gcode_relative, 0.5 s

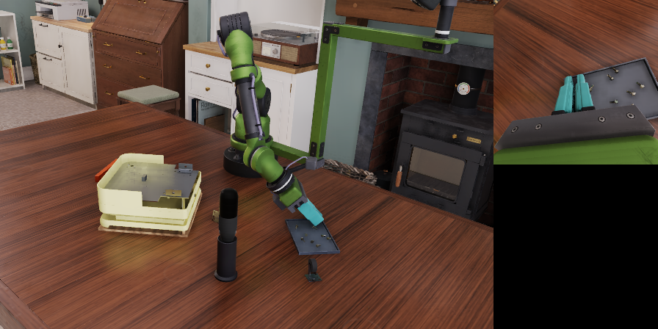R 152 345 781, -48 50 -72, 72 69 0, 8. Camera 1057 870 1362, -70 -59 -40, -66 75 5

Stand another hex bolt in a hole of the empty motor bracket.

G91 G1 X1.8 Y-0.9 Z8.6 A-0.5 B0.0 C-0.5 S0.0
